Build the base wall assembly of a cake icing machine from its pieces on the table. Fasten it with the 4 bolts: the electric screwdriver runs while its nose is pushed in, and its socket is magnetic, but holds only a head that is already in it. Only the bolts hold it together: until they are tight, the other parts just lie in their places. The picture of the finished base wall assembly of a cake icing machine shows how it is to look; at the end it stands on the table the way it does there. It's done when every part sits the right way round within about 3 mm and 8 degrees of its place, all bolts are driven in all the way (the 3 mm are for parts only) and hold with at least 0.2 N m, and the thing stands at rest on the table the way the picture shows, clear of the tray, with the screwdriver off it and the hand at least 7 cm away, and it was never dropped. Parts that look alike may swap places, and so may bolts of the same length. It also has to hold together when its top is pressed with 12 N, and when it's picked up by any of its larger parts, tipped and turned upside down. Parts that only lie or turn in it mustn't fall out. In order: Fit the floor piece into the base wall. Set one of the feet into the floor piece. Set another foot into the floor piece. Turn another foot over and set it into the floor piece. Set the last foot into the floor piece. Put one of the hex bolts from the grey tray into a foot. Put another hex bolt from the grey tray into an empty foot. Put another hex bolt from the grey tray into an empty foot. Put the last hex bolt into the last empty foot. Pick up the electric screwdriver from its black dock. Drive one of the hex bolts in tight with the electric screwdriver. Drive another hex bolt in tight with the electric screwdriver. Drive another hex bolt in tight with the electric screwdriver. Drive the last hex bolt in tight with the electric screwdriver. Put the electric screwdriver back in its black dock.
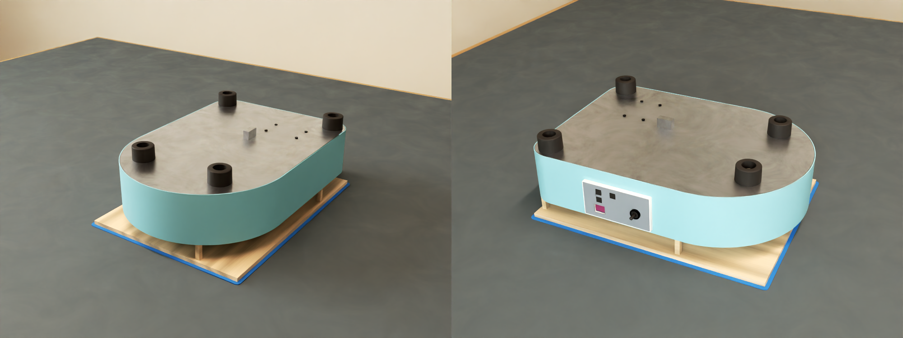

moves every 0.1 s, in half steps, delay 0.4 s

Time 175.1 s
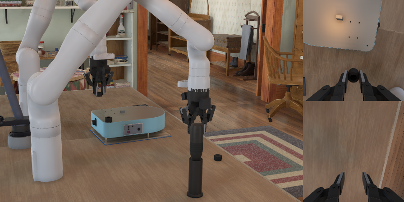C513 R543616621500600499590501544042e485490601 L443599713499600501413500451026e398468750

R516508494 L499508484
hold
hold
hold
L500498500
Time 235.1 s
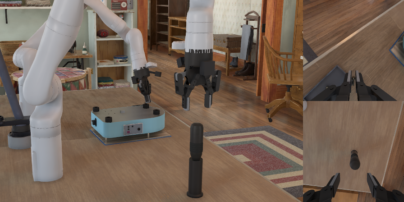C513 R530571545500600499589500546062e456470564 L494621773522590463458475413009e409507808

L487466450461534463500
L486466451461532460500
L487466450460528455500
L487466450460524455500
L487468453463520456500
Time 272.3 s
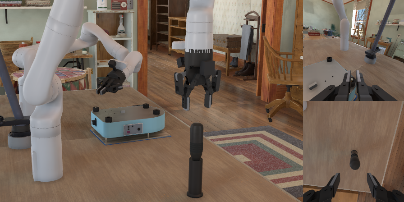C513 R530571545500600499589500546062e456470564 L448595711459533415409483537012e419540820

L549530593550474514500
L547532595552470513500
L548534592551468508500
L549532593549468507500
L547534595548466505500
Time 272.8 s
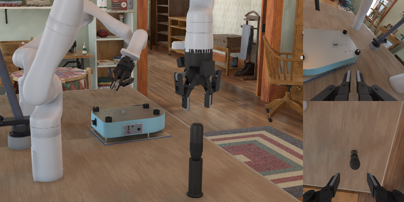C513 R530571545500600499589500546062e456470564 L461599736468564431409458503012e416516810

L547534595547462501500
L546534596544460498500
L549534596543460497500
L549534590541460495500e510480469
L545534583539462492500
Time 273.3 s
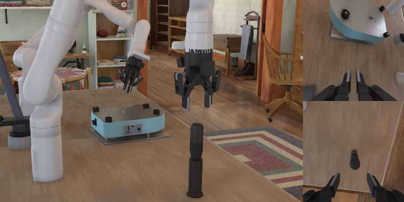C513 R530571545500600499589500546062e456470564 L474607761481588456419461456012e417504800

L543536580534464490500
L540534571530466489500
L531528555523474490500
L519520536517484492500
L509514519510492496500
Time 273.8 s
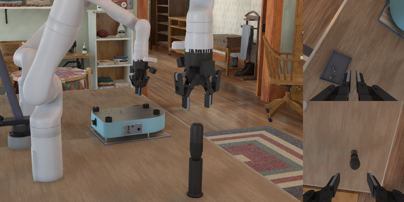C513 R530571545500600499589500546062e456470564 L486616785497599485441486420012e419499792

L504506504
L500504500501500499500
hold
hold
L500500500
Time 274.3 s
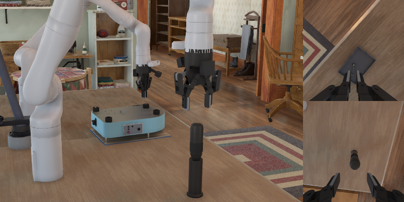C513 R530571545500600499589500546062e456470564 L491620794503600497453499412012e422498789

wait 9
L501506499
L506518497
L509532495500498500500
L510538493
L510536493500498500500
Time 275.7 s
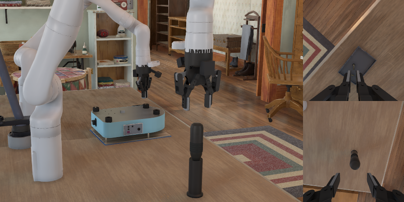C513 R530571545500600499589500546062e456470564 L491621794503600498453500412012e422498788

L506530495
L504518499
L500512500
L500510500
L499508499
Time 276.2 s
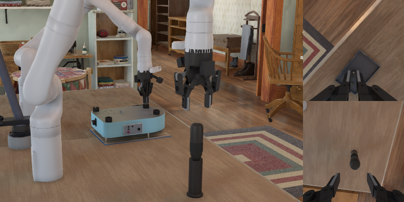C513 R530571545500600499589500546062e456470564 L493629792503600498454499411012e427503789

L499508499
L500506500
L501504501
hold
hold
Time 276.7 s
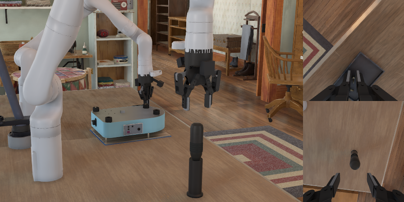C513 R530571545500600499589500546062e456470564 L493632792503600498454499411012e428505789

hold
hold
hold
L500504500500500500495
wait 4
L499504499499500501497
hold
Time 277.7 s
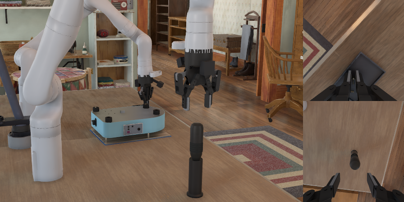C513 R530571545500600499589500546062e456470564 L493633792504600498454500411009e428505789

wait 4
L499502499
L499492499
L499478499
L499462490497504500500
L493454477494508500500
L484452455486514499500
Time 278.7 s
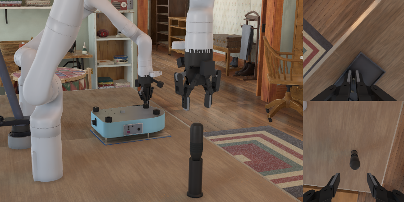C513 R530571545500600499589500546062e456470564 L493632792503600497454499411009e428505789

L479446435479518500500
L474448421475522499500
L472456406470528497500
R500500500 L468464405468528494500
L468466402466528493500
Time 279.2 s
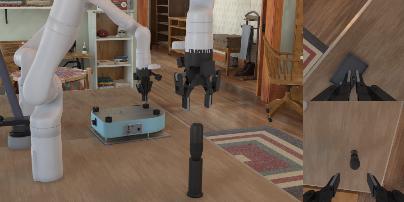C513 R530571545500600499589500546062e456470564 L490620783503599488446491416009e421499790

L468470402466528493500
L468474402465528491500
L467478403465526488500e476534551
L468476402465524485500
L468474399465524485500
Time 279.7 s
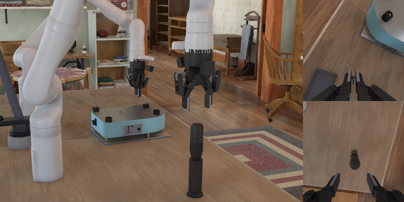C513 R530571545500600499589500546062e456470564 L482610758502592461426475438009e412498797

L468474399465524485500
L470474401466522483500
L470476401466522480500
L470478398464520478500
L468480399464518478500
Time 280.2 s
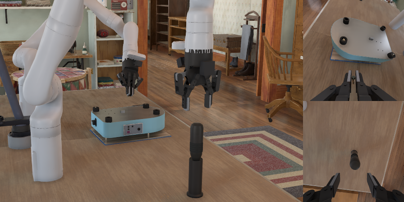C513 R530571545500600499589500546062e456470564 L473603731500576435411471466009e408506808

L468484402466516477500
L471490405466514477500
L471500411469512477500
L475508418473510479500
L479512435477508483500
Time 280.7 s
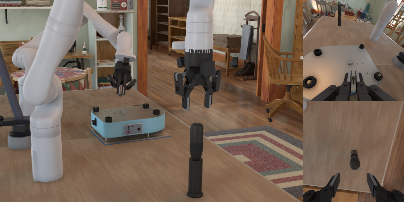C513 R530571545500600499589500546062e456470564 L466598707499555417402481489009e409521817

L484516455484504488500
L491512475490502492500
L496506490
hold
hold
